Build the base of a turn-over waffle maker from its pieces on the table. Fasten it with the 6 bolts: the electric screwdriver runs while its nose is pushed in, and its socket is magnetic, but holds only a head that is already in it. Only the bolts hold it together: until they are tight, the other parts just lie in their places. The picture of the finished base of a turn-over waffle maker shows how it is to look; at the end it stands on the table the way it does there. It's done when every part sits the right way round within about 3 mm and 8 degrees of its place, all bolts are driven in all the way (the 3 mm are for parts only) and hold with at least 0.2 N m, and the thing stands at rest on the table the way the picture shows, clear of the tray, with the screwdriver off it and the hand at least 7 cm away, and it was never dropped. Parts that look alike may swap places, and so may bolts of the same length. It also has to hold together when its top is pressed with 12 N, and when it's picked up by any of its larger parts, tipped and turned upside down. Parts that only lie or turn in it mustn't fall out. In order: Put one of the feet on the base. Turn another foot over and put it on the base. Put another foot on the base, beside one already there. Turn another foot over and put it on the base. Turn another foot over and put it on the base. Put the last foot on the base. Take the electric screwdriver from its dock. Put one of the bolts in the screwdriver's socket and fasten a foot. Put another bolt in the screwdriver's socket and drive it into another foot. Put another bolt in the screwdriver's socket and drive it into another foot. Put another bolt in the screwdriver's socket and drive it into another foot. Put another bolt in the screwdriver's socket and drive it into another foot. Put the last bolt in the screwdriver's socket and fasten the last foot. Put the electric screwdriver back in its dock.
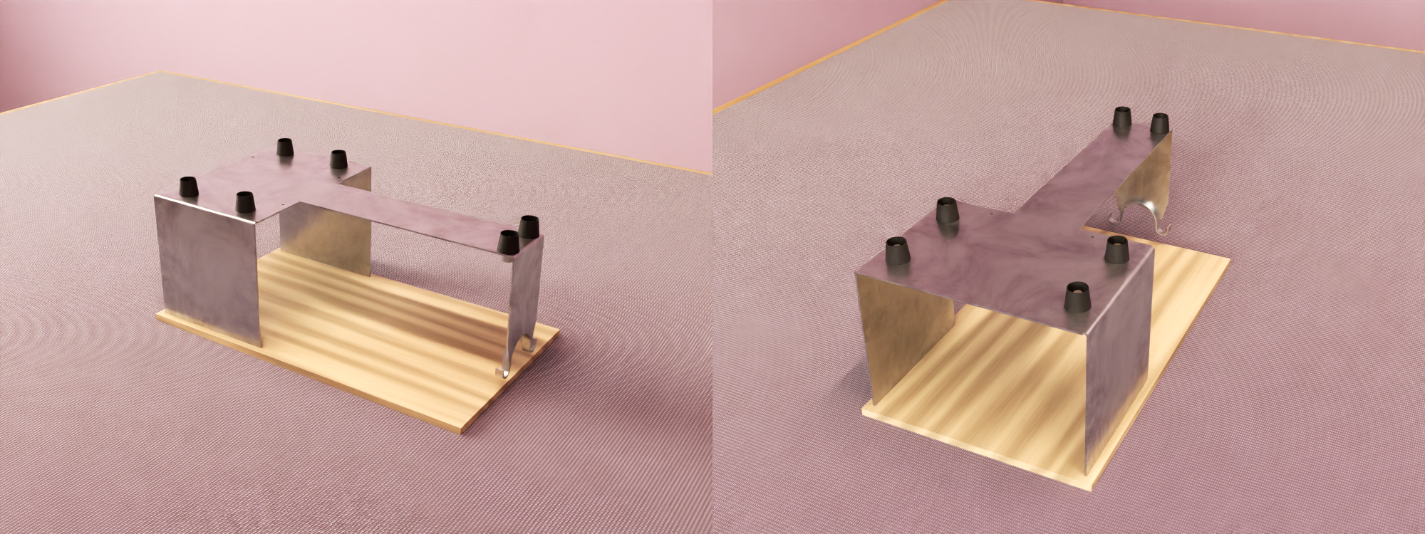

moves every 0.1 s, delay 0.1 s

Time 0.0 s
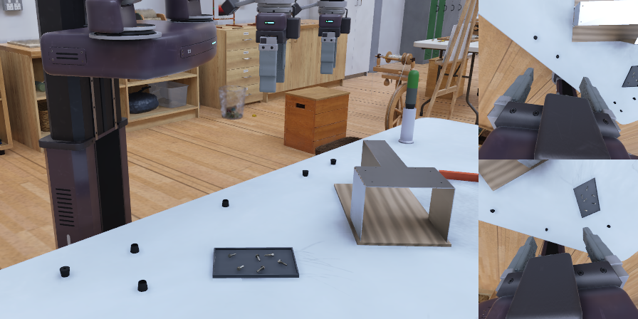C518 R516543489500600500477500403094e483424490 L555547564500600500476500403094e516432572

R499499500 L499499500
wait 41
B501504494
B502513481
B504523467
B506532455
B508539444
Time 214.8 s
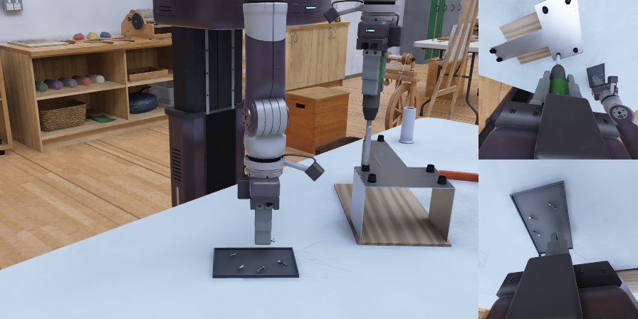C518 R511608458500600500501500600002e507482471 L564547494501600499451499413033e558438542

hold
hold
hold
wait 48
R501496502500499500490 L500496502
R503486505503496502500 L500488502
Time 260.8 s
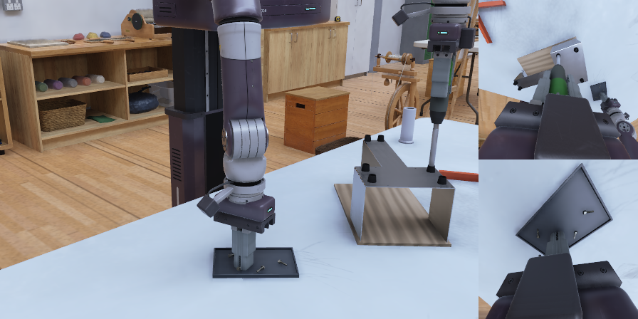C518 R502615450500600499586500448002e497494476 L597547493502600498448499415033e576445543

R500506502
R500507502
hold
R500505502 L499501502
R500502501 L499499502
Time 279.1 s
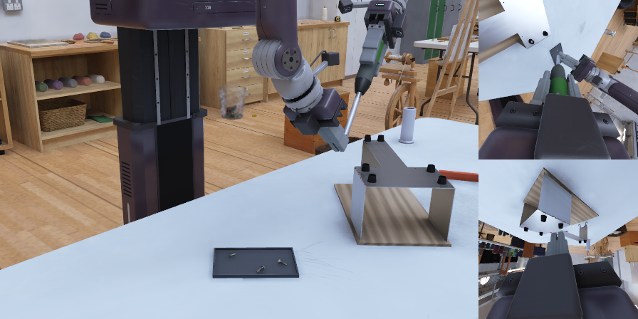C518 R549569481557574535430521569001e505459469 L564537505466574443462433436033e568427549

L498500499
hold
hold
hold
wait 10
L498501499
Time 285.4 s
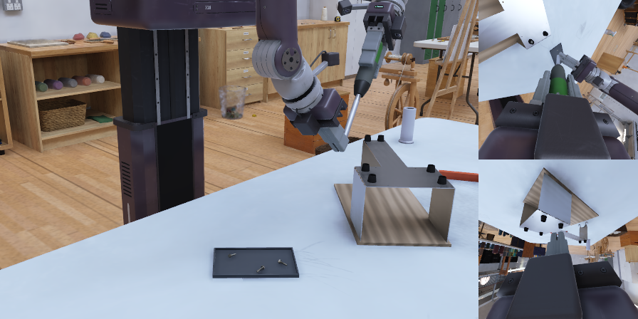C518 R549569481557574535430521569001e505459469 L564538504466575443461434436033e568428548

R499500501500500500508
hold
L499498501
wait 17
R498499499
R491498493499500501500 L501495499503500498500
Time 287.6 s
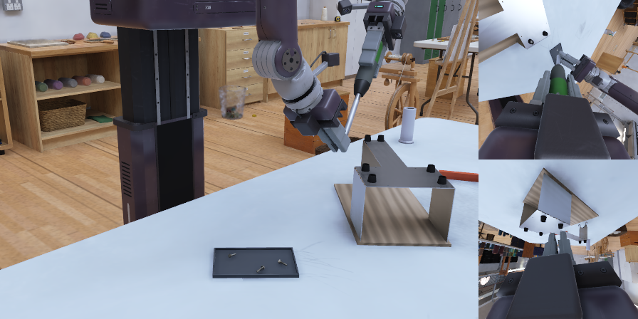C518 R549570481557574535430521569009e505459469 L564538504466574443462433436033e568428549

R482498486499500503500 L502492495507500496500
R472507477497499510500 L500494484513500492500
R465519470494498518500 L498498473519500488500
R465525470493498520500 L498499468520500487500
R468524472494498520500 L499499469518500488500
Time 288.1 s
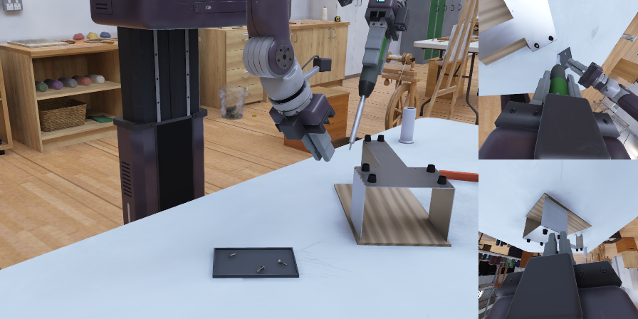C518 R538573472545583533427514567009e501458463 L564536498476588459455452425032e559422541

R469524475494498520500 L499499471517500489500
R469524475493498520500 L499498472516499489500
R469524475492498520500 L500498474516499489500
R466526472491498521500 L500502481512499491500
R464529469490499521500 L501508489508499493500
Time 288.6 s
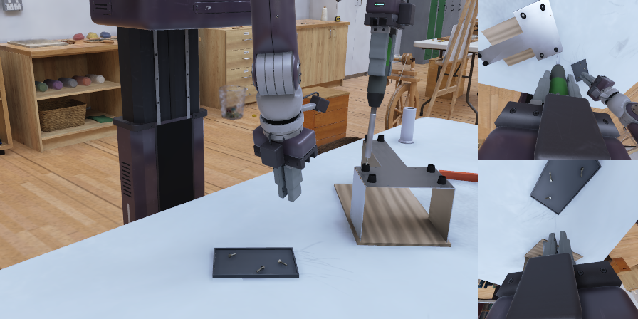C518 R521587457511596524423493563009e502464457 L564537481496599491448490415033e547424525

R470534470486504511500 L500507496
R478537475482508499500
R488534486486506495500
R495527496492503496500
R498515500 L500498502501500500500
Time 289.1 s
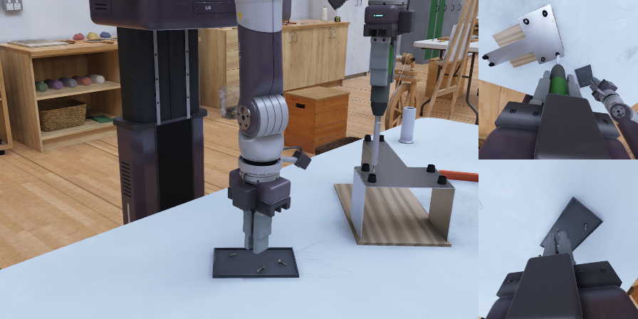C518 R507605443499600503429497570009e500479453 L564539478502600497448499414033e545428521

hold
R500500501
R500499501
hold
hold
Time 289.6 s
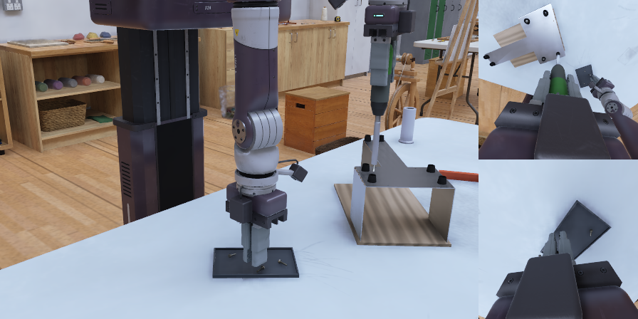C518 R507609443500600500430500571009e499483453 L564539478502600498448500414033e545429521

hold
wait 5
L500499502
L499501502
L499503502
L499504502
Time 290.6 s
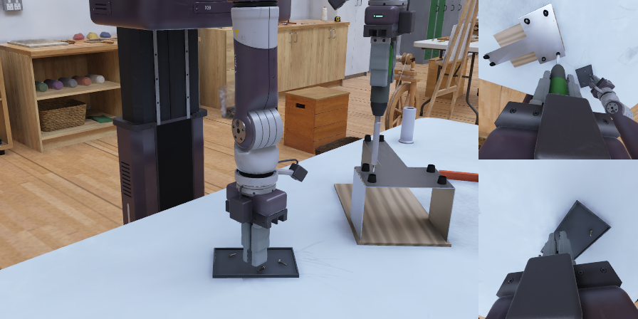C518 R507609443500600500430500571009e499483453 L564540478502600498448500414033e545429520

L499504502
L499504501
L500503501
L500502502
hold
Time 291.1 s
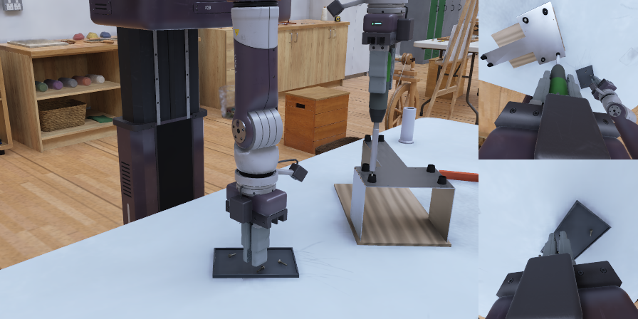C518 R507609443500600500430500571009e499483453 L563543478502600499448500414033e545431519

L499499501
hold
hold
L500498502
hold
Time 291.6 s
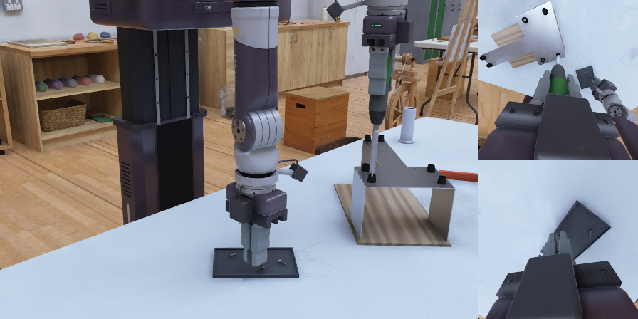C518 R507609443500600500430500571009e499483453 L563543478502600498448500414033e545431519

hold
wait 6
L500499501
L500500501
L499501502
L499501502
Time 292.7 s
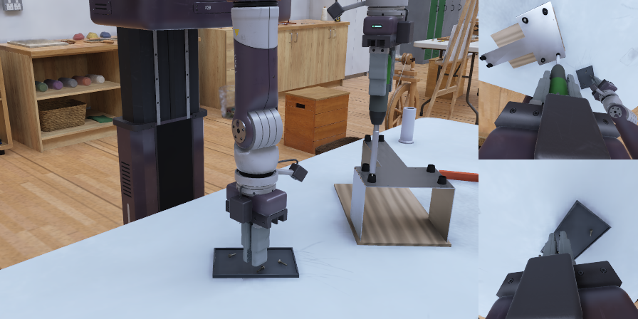C518 R507609443500600500430500571009e499483453 L564544478502600499448500414033e545432519

L499500502
L500500501
hold
L500499502
hold
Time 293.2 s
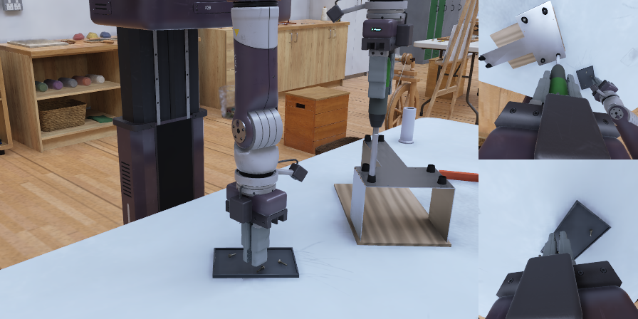C518 R507609443500600500430500571009e499483453 L563545478502600498448500414033e545432519

hold
L499499501
hold
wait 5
L500499501
L500500499
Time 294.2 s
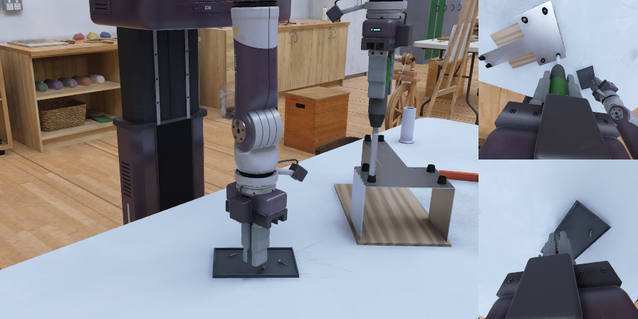C518 R507609443500600500430500571009e499483453 L563545478503600499448500414033e545432519

hold
L499500500
hold
L498500502
L499500503
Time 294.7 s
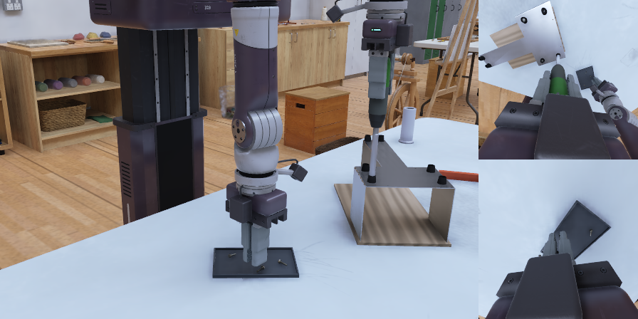C518 R507609443500600500430500571009e499483453 L563545478503600499448500414033e545433518

L500500504
L501500503500500501500
L502500502
L502500501
L501500500
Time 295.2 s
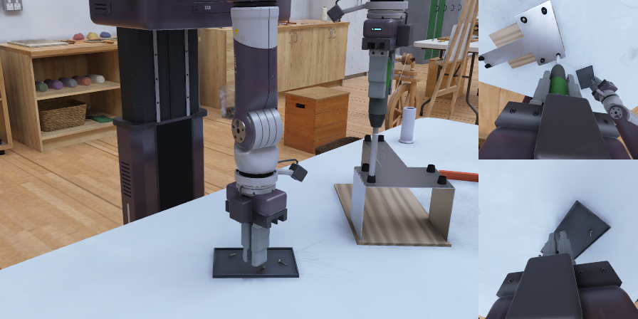C518 R507609443500600500430500571009e499483453 L564545478502600498448499414033e546432519

L500500499
L499500499
L499500500
L499500502
hold
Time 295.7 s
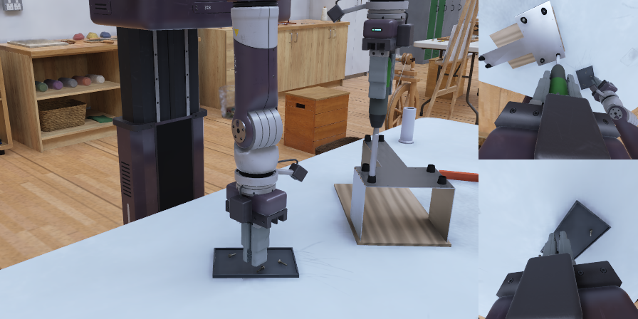C518 R507609443500600500430500571009e499483453 L563545478502600499448500414033e546433518

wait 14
L500499502
hold
hold
hold
hold
hold
hold
hold
hold
hold
hold
hold
L500499503
hold
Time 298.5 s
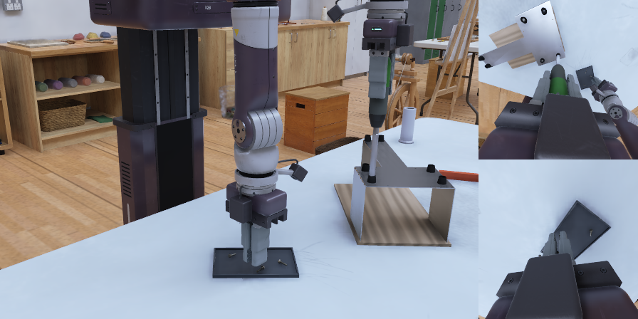C518 R507609443500600500430500571009e499483453 L563545478502600498448499414033e546433519

hold
L500499501
L501499499
L500499499
L498499500
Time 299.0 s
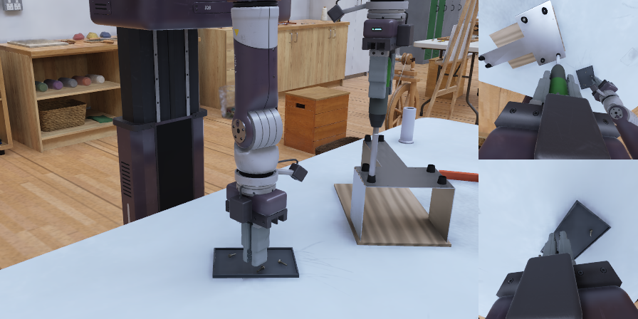C518 R507609443500600500430500571009e499483453 L564545478502600498448500414033e546433519

L497498501
L497498502
L498498503
L499498503
L501498503
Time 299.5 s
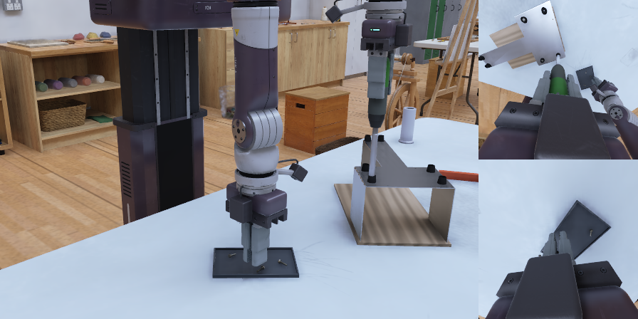C518 R507609443500600500430500571009e499483453 L563545478503600498448500414033e545432519

hold
L501499501
L500499500
hold
hold
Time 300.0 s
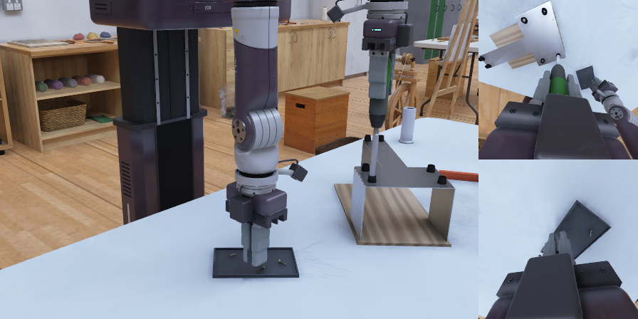C518 R507609443500600500430500571009e499483453 L564545478502600498448500414033e546432519

hold
hold
hold
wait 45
L500499501
L500500501
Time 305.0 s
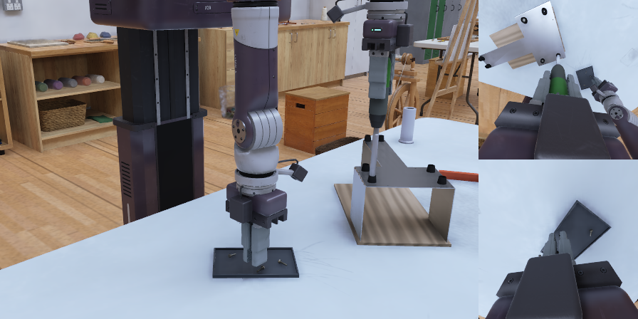C518 R507609443500600500430500571009e499483453 L564545478502600498448500414033e546433519

L500501502
L500502502
L500503501
L500503501
hold
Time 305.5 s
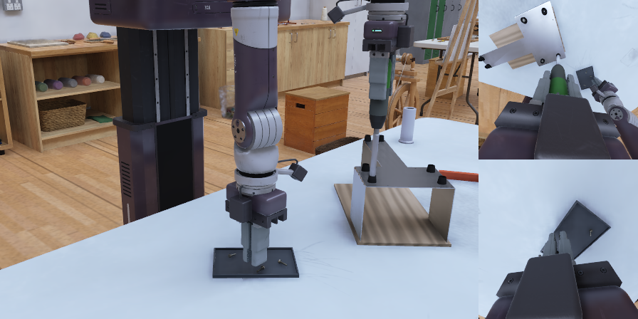C518 R507609443500600500430500571009e499483453 L564546478502600498448500414033e546433518

hold
hold
L500503501
hold
L499502502
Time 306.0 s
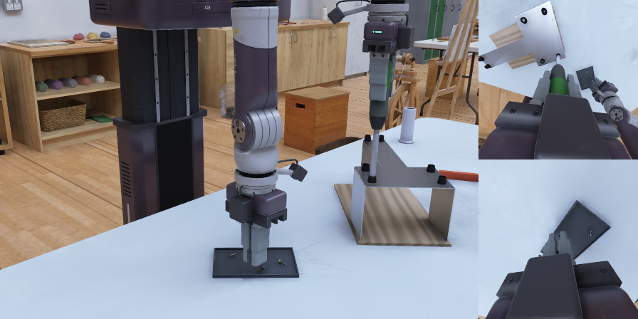C518 R507609443500600500430500571009e499483453 L564546478502600499448500414033e546434518

hold
hold
hold
hold
hold
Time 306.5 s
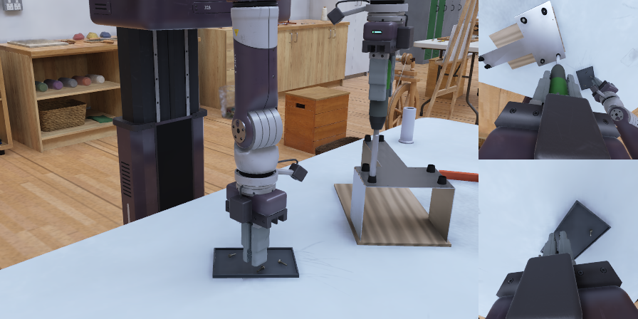C518 R507609443500600500430500571009e499483453 L564546478502600498448500414033e546433518

hold
hold
hold
hold
hold
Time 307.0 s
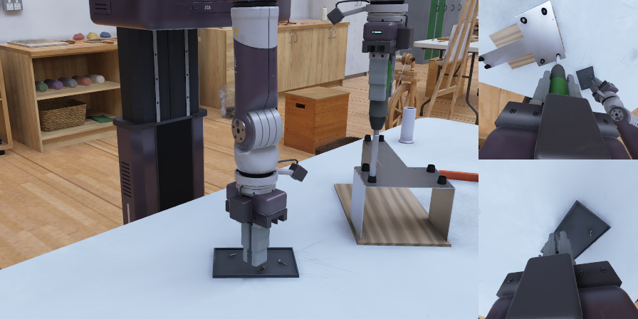C518 R507609443500600500430500571009e499483453 L564546478502600498448500414033e546433518

hold
hold
hold
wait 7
R504503506 L500502502
R510508512499499500500 L500503502
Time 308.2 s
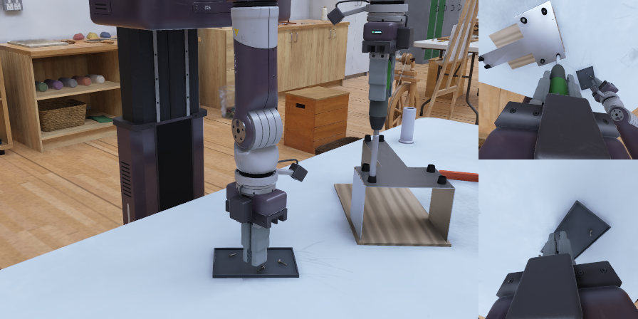C518 R507609443500600500430500571009e499483453 L564546478502600498448500414033e546433518

R511510513 L500504503
R508509510
R504506506500499500500
R501504502
R500502501
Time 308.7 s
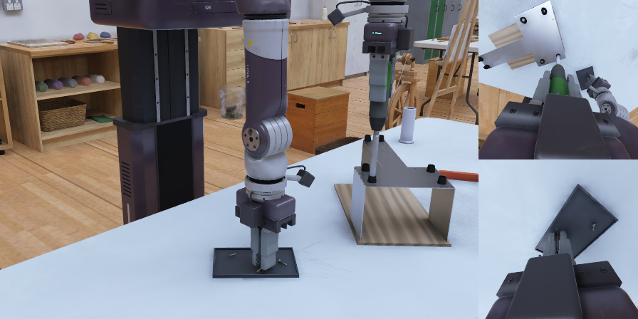C518 R511614448500600500429500570009e503488457 L564546478502600498448499414033e546434518

R500501501
R500500501 L500503502
R500500501500500500497
hold
hold
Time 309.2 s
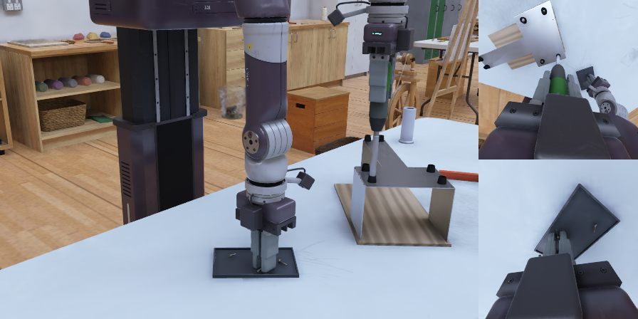C518 R511615448500600500429500570006e503489457 L564547478502600498448499414033e546434518

hold
hold
hold
hold
hold
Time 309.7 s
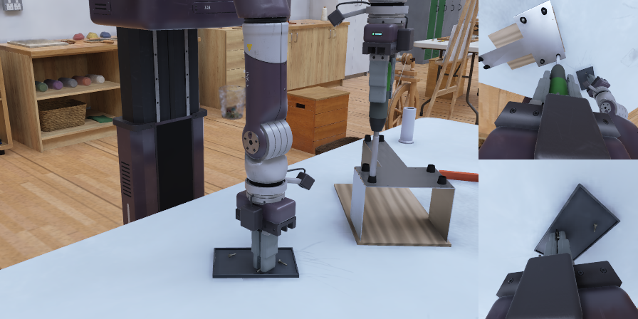C518 R511615448500600500429500570006e503489457 L564547478502600498448499414033e546434518

hold
hold
L500503502
hold
hold
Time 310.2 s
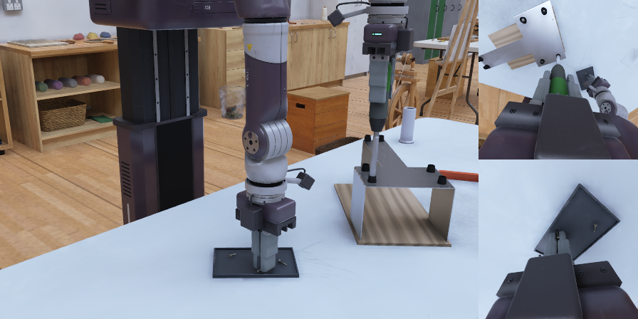C518 R511615448500600500429500570006e503489457 L564547478502600498448499414033e546434518

R500494501500503500500
R500488501500508500500
R500489501500515500500
R501495501500521500500 L499503502
R501498501500524500500
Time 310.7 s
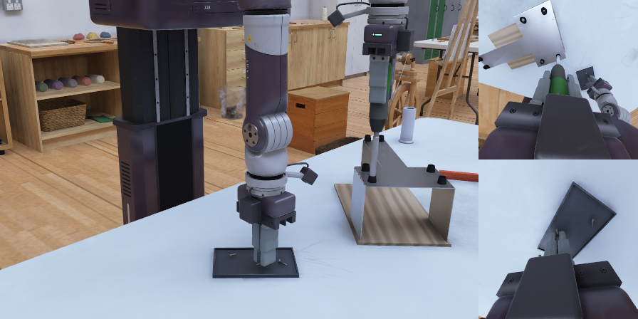C518 R511612448500600500438500578006e503485457 L564547478502600498448499414033e546434518

R500499501500525500500
R500499501499525500500 L500501502
R501500501499525501500 L500498502
R500500502500525501500 L500498502500499500500
R500500502500524501500 L500499502500497500500
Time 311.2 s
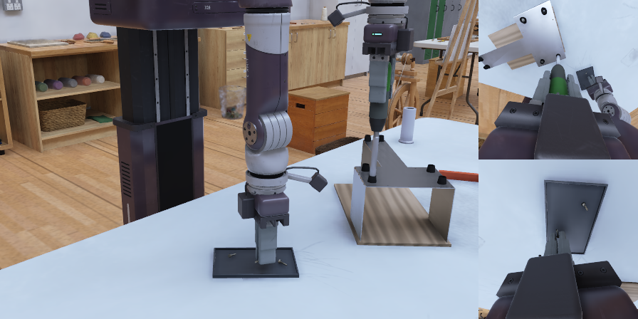C518 R512612448501600500480500598006e504485457 L564547478502600498448499414033e546434518

R500503501499518500500 L499499502500497500500
R500508502499510500500
R500507501500504500500
R500504501500501500504
hold
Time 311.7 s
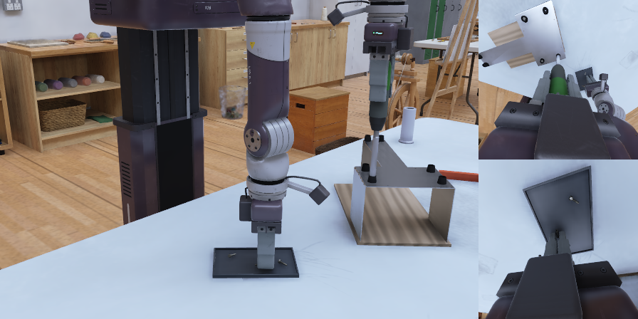C518 R512614448500600500507500600006e504488457 L564546478502600498451499413033e546433518

hold
hold
hold
R496493501
R492486501
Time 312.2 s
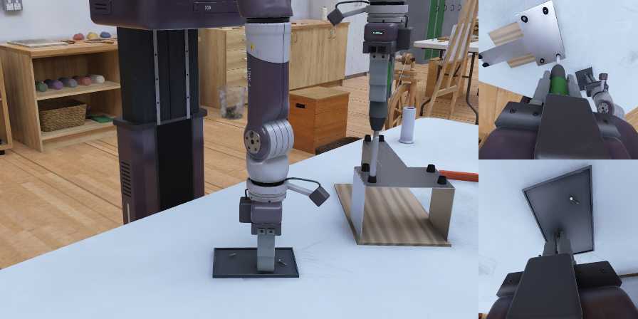C518 R512615448500600500507500600010e504489457 L564546478502600498451499413033e546433518

R487485502
R484489502
R487494502
hold
R499499501
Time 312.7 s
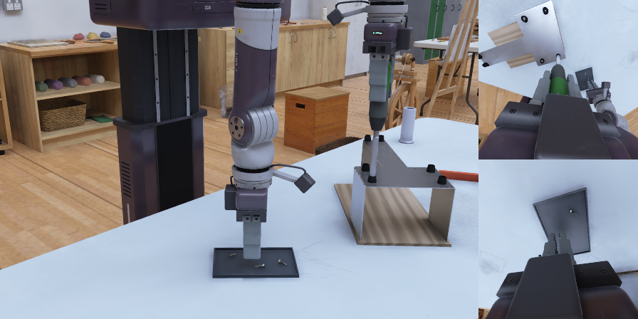C518 R506609448501600500507500600010e501482454 L564546478502600498451499413033e546433518

L500499502
hold
hold
hold
hold
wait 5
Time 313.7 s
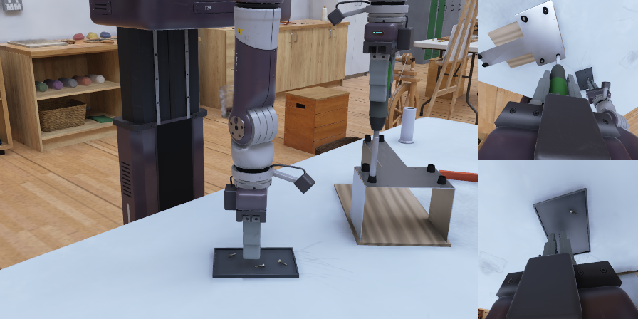C518 R506609448500600500507500600010e501482454 L564546478502600498451499413033e546433518

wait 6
L500496501
L500495501
hold
L499497502500500499500
hold
L500498501
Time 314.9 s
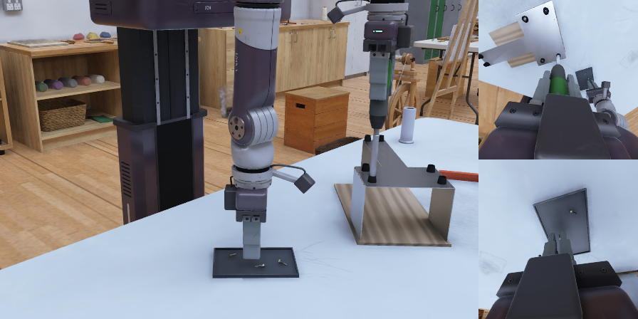C518 R506609448500600500507500600010e501482454 L564546478502600498451500413033e546433518

hold
hold
hold
hold
hold
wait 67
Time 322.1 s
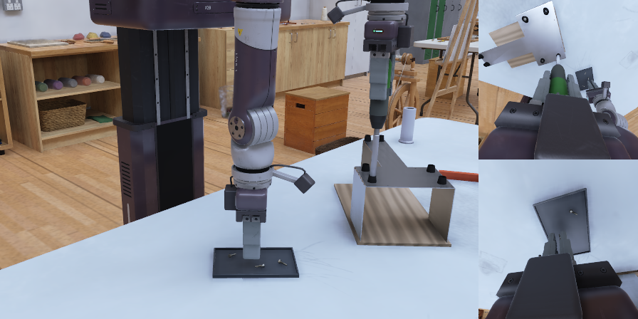C518 R506609448500600500507500600010e501482454 L564546478502600498451500413033e546433518

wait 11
R500500501
R501504501500497500500
R501509502500495500500
R501510502500495500500
R501508501499497500500
R501505500499498500500
